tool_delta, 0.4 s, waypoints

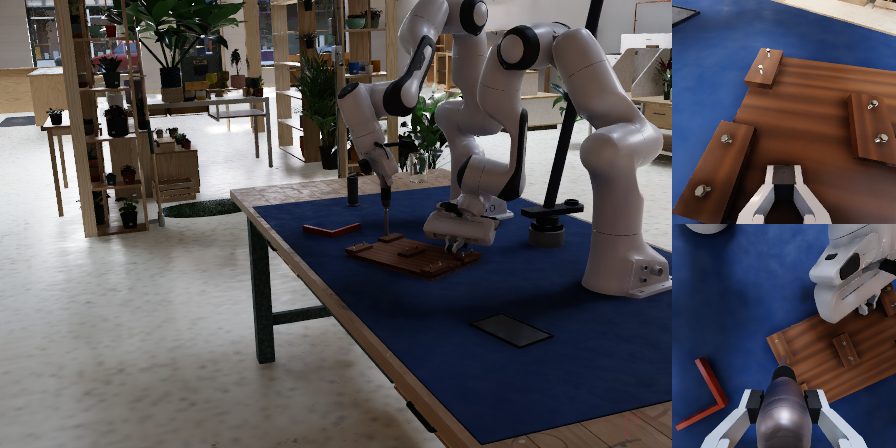R 128 409 1991, 36 93 12, 32 0 -95, 34. L 296 580 1853, -46 58 -67, -82 0 57, 0. Camera 610, -1 26 97, 100 3 0

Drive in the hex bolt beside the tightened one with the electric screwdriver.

R499500503499500500466 L497499503500500500501
